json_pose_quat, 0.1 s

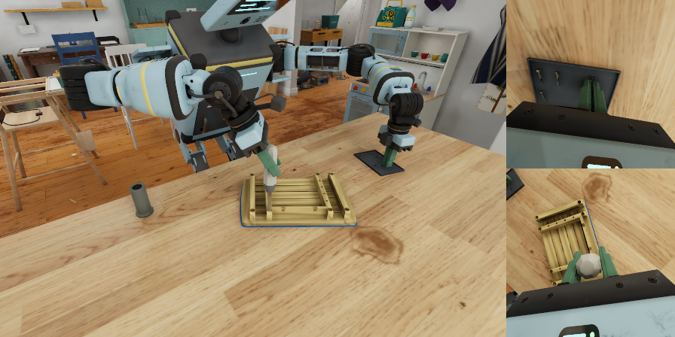R 618 -166 176, 32 39 -86, 78 -63 0, 30. L 628 327 15, 0 0 -100, 94 -35 0, 2. Base. Camera 1019 -490 506, -70 46 -55, 56 83 -1
{"right": {"position": [0.618, -0.166, 0.176], "rotation": [0.113, -0.870, -0.416, -0.239], "gripper": 0.030}, "left": {"position": [0.628, 0.327, 0.015], "rotation": [0.000, -0.822, -0.569, -0.001], "gripper": 0.002}, "base": [0.000, 0.000, 0.000]}

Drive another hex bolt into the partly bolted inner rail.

{"right": {"position": [0.619, -0.165, 0.184], "rotation": [0.115, -0.871, -0.415, -0.236], "gripper": 0.000}, "left": {"position": [0.628, 0.326, 0.014], "gripper": 0.000}}
